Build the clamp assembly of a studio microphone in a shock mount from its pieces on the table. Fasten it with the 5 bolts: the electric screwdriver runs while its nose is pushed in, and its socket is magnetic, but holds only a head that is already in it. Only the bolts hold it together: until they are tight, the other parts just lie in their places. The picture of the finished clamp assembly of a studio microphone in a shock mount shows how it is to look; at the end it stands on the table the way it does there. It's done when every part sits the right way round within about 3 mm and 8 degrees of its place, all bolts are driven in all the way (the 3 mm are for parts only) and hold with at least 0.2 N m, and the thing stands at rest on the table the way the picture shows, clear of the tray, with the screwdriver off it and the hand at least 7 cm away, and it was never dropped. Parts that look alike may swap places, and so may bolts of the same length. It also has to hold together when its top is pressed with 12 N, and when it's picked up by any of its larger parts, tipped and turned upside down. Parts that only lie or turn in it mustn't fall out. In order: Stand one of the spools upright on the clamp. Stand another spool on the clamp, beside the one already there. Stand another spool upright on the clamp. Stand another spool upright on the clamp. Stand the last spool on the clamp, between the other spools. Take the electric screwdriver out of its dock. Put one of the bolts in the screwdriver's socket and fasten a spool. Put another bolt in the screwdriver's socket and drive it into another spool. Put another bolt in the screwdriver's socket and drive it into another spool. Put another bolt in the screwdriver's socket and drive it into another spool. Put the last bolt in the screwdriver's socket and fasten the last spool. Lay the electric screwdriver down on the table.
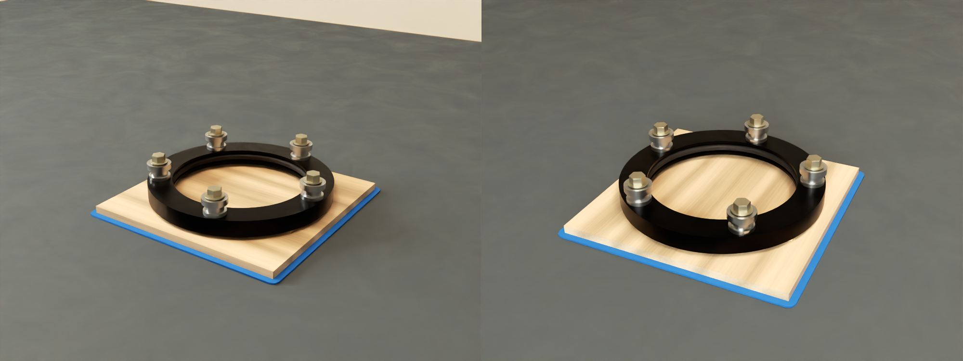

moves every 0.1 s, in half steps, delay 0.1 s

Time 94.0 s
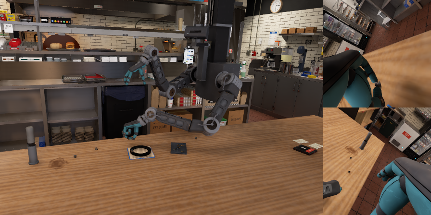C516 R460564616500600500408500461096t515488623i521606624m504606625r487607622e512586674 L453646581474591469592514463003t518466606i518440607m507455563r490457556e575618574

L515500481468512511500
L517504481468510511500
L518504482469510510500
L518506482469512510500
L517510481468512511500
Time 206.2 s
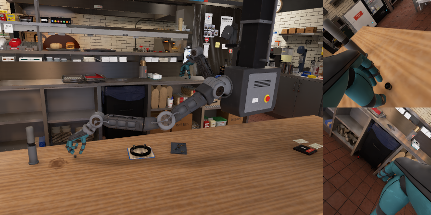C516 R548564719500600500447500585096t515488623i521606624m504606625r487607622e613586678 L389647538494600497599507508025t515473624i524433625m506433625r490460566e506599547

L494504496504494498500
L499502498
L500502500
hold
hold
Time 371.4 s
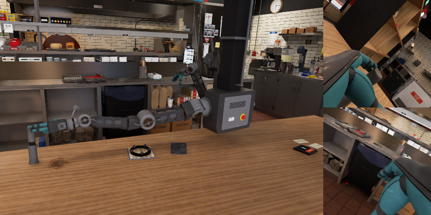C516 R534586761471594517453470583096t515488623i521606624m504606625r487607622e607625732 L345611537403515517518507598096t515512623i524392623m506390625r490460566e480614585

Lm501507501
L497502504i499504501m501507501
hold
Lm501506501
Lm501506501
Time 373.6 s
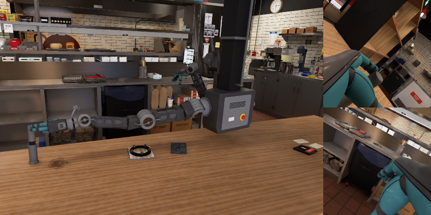C516 R534586761471594517453470583096t515488623i521606624m504606625r487607622e607625732 L344610537403514517519508598096t515512623i523399626m507396626r490460566e480613585

Li499505501
hold
Li499507501
hold
Li499508502
Li499508502
Li499509502
Li499510502
hold
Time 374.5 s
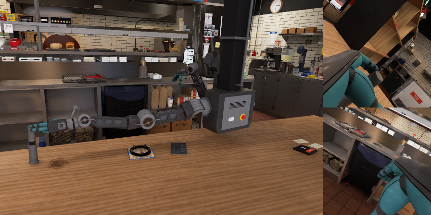C516 R534586761471594517453470583096t515488623i521606624m504606625r487607622e607625732 L344610537403514517519507598096t515512623i523399625m507394626r490460566e480613585

Li498510502
hold
hold
hold
hold
hold
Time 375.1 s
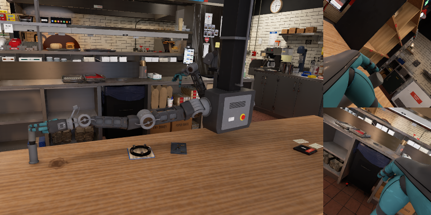C516 R534586761471594517453470583096t515488623i521606624m504606625r487607622e607625732 L344610537403514517519508598096t515512623i523402626m507394626r490460566e480613585

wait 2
L500504504
L502504504
L501504502
L500506500
L499506498
L499506498
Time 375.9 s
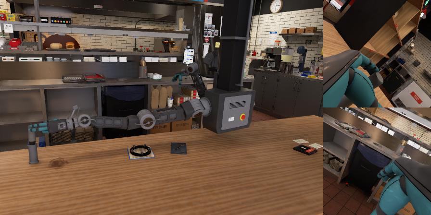C516 R534586761471594517453470583096t515488623i521606624m504606625r487607622e607625732 L345610536403515517519508598096t515512623i523402626m507394626r490460566e480613584

L501506497
L502506499
L502506499
L502506499i499507501
L501506497
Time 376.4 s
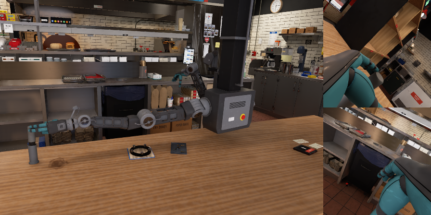C516 R534586761471594517453470583096t515488623i521606624m504606625r487607622e607625732 L345610534403514517519507598096t515512623i523402626m507394626r490460566e480612583

L501506497
L503506496i499508502
L504506498i499509502
L504504498i499508502
L505504496i499507501
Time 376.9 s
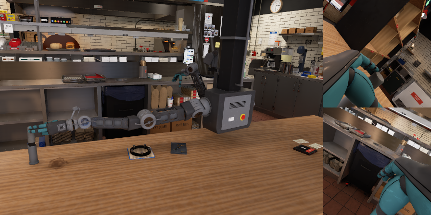C516 R534586761471594517453470583096t515488623i521606624m504606625r487607622e607625732 L346611532403515517519508598096t515512623i523402626m507394626r490460566e480612582

L505504496502502499500i499506501
L505506496504506500500i499504500
L505508496510508502500
L503510496511510504500i499503501
L502510499508508503500i499504501
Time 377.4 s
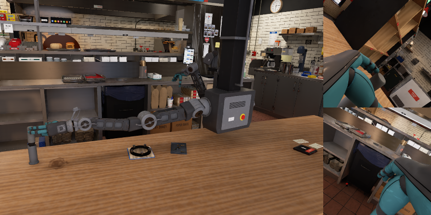C516 R534586761471594517453470583096t515488623i521606624m504606625r487607622e607625732 L347611531403512523523503597096t515512623i523405626m507394626r490460566e482613580

L502504499505506502500i499504501
Li499501500
Li499500500
Li499499500
hold
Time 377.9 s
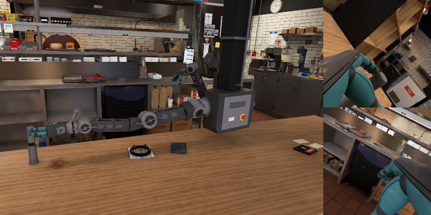C516 R534586761471594517453470583096t515488623i521606624m504606625r487607622e607625732 L347612531404510526527501596096t515512623i523404627m507394626r490460566e482612578

Li500499499
hold
Li501498499
Li501495499
Li501494499
Li501494499
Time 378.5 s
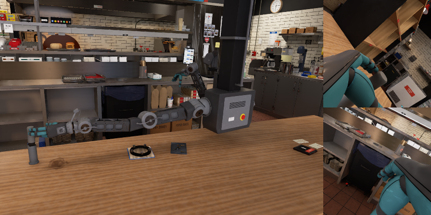C516 R534586761471594517453470583096t515488623i521606624m504606625r487607622e607625732 L347612531404510526527500596096t515512623i523400626m507394626r490460566e482612578

hold
hold
hold
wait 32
L499500498
L500500496t500496501i500504501m499504499
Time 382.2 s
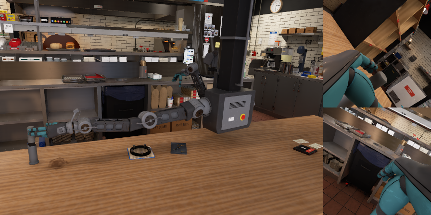C516 R534586761471594517453470583096t515488623i521606624m504606625r487607622e607625732 L347612531404510527527501596096t515512623i524394624m507394626r490460566e482612578

L503498492t500492503i500502501m499502500
L505498491t500487503i500504501m500505500r500499498
L505500493t500499500i500501500m500502500r500500501
L503502496t500507498i500497499m500497500r500500501
hold
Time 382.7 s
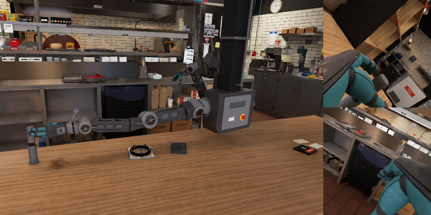C516 R534586761471594517453470583096t515488623i521606624m504606625r487607622e607625732 L348612529404510527527500596091t515504625i524399625m506399625r490460566e483611577

L499498498
hold
hold
hold
hold
hold
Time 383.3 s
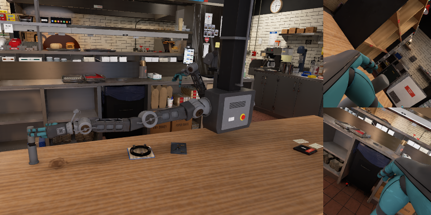C516 R534586761471594517453470583096t515488623i521606624m504606625r487607622e607625732 L348612529404510526527501596096t515512623i524395624m506394625r490460566e483610577

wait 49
L499500503
L496500506
L497500508
L498500505
hold
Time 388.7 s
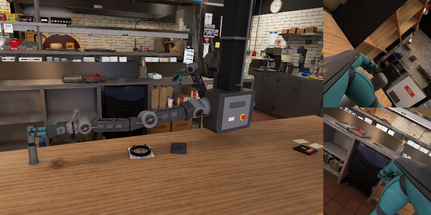C516 R534586761471594517453470583096t515488623i521606624m504606625r487607622e607625732 L347612530404510527527501596096t515512623i524395624m506394625r490460566e482611577

hold
hold
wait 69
L500500500496500497500
L499500503494500496500
L497500504493502499500
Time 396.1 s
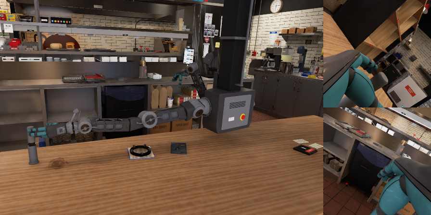C516 R534586761471594517453470583096t515488623i521606624m504606625r487607622e607625732 L347612530404512526527502596096t515512623i524395624m506394625r490460566e482611577

L498502505494502501500
L497500504
L496502506
L496498506
L495502507
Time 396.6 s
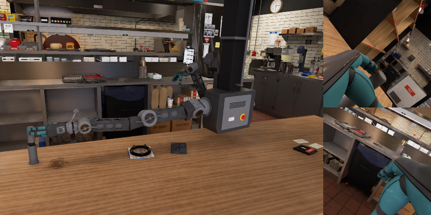C516 R534586761471594517453470583096t515488623i521606624m504606625r487607622e607625732 L347612532404513527527505596096t515512623i524395624m506394625r490460566e482609578

L496502506e496490506
L498502505
L498498505
L495506509t500497501i500503501m500503500
L498502510497498499500i499504502m500504500e500514504
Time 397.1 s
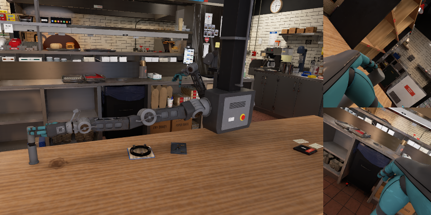C516 R534586761471594517453470583096t515488623i521606624m504606625r487607622e607625732 L346613533404513526527505596096t515512623i524393624m506393625r490460566e481608579

Lt500495502i499506502m500502501e501526506
L499504507496496500500t500490502i500509503m500505501r500500499
L495504509496496500500t500491502r500500497
L496502511496496500500
L498504510496498497500r500500497
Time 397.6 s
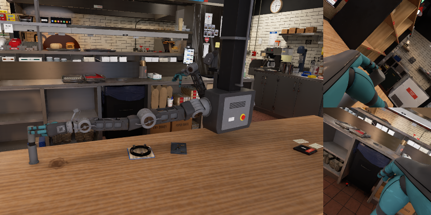C516 R534586761471594517453470583096t515488623i521606624m504606625r487607622e607625732 L345613534404514523524509597091t515501626i524396625m506396626r490460564e481611581

L498504510495498498500r500499498
L498504510496498500500
L498504510496498500500
L498504510495496498500
L497504512e499504507
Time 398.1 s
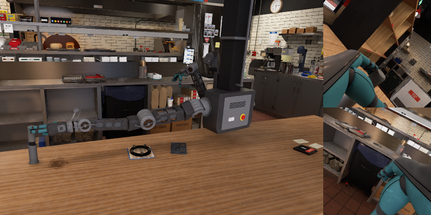C516 R534586761471594517453470583096t515488623i521606624m504606625r487607622e607625732 L345613535403515519521513597089t515500626i524396625m506396626r490459562e480613584

L497504512497498499500
L498504510495496498500
L499504512495496498500t500499500
L499504512496498500500
L499504512496498500500
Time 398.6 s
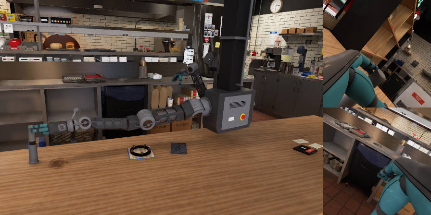C516 R534586761471594517453470583096t515488623i521606624m504606625r487607622e608625732 L345613537403517515518517597088t515499626i524397625m506396626r490459562e479615587

L501502511495498498500
L501502511495498498500
L499502507497498499500m500502500
hold
L499502503
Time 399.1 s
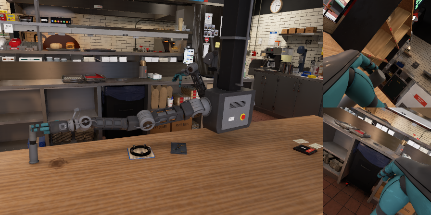C516 R534586761471594517453470583096t515488623i521606624m504606625r487607622e608625732 L345613538403518513516520597087t515499626i524397625m506397626r490459562e479616589

Li500505501
hold
hold
Lt500499500i500506501m500502500
hold
hold
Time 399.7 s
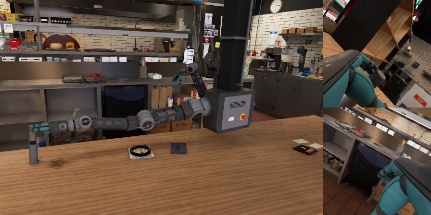C516 R534586761471594517453470583096t515488623i521606624m504606625r487607622e608625732 L345613538403518513516520597086t515499626i524398625m506398625r490459562e479616589

Lt500499500m500502500
Li500506501
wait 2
Lt500499499m500502500
hold
Li499506501
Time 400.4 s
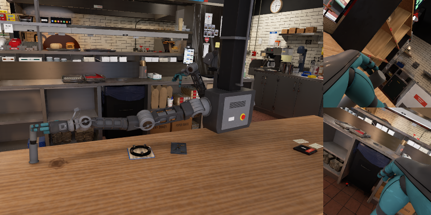C516 R534586761471594517453470583096t515488623i521606624m504606625r487607622e608625732 L345613538403518513516520597081t515496626i524400625m506400625r490459562e479616589

Lt500498500i499507501m500503500
Li500508501m500504500
Lt500497500
Lt500497500i500507501m500504501
Lt500507499i500503500m500503500r500501504
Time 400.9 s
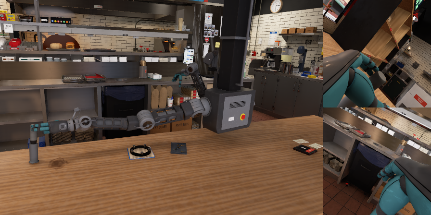C516 R534586761471594517453470583096t515488623i521606624m504606625r487607622e608625732 L345613538403518513516520597075t515493625i524403625m506403625r490459562e479616589

Li499503500m500503500
Li499503500
Li499504500m500503500
Li500505500
Lm500504500
Li500505501
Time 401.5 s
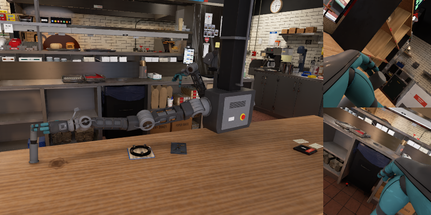C516 R534586761471594517453470583096t515488623i521606624m504606625r487607622e608625732 L345613538403518513516520597081t515501624i524404625m506405625r490460566e479616589

hold
hold
hold
Li499504501
hold
Li499505501m501503501
hold
hold
Li499504500m500502500
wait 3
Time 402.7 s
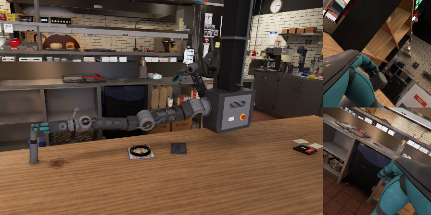C516 R534586761471594517453470583096t515488623i521606624m504606625r487607622e608625732 L344613538402518513516520597080t515501624i523406625m506406626r490460566e479616589

Lm499501500
Li499503500
Lm499501499
Li500503500
Lt500503500i500500501m500498500
Lt500510499i500492500m500489500
L499506507i500492500m500488500
Li500496500m500490500
L499502507m501496500
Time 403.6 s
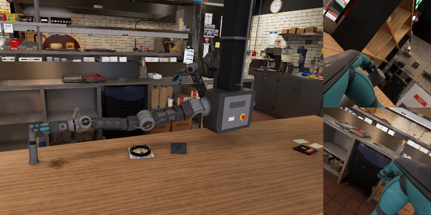C516 R534586761471594517453470583096t515488623i521606624m504606625r487607622e608625732 L344613539403518513516520597096t515510624i523392624m506393625r490460566e479616589

Lt500495501i500503501
Lt500485501m500502500
Lm500503500
Lt500489500
Lt500490500
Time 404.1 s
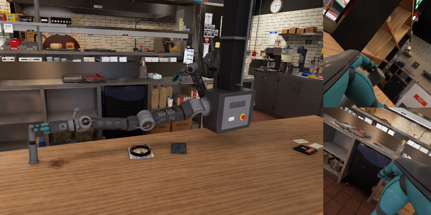C516 R534586761471594517453470583096t515488623i521606624m504606625r487607622e608625732 L344613539403518513516520597089t515497625i523393624m506392625r490460566e479617590

Lt500487500
Lt500483500
Lt500480500
Lt500490499i501503501m500502500
Lt500493498i500506502m500505501r500500499
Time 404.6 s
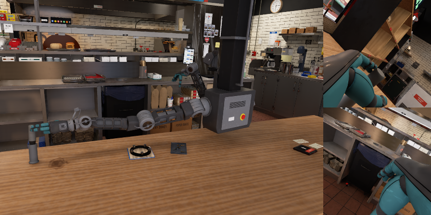C516 R534586761471594517453470583096t515488623i521606624m504606625r487607622e608625732 L344613539403518513516520597067t515474625i523393624m506392625r490460566e479617590

Lm500505501r500500498
Lt500496499i500507502m500506501r500500497
hold
L500504504r500499498
hold
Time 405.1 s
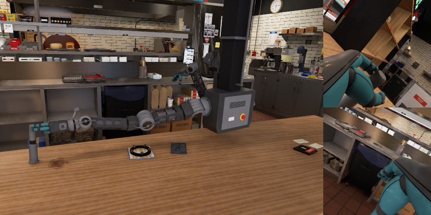C516 R534586761471594517453470583096t515488623i521606624m504606625r487607622e608625732 L344613539403518513516520597054t515469623i524400626m506399626r490460563e479617590

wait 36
L501504502
L501502497497500499500
L500500496496498500500
L500500496496496500500
L498498496496498500500
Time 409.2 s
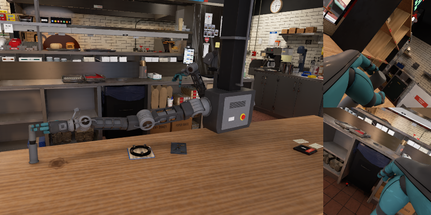C516 R534586761471594517453470583096t515488623i521606624m504606625r487607622e608625732 L344613538402519511515522596053t515468623i523400626m506400626r490459562e479616589

L498496496493498499500
L500496496
L498498496496498500500
Le501484488
L497502499496500500500
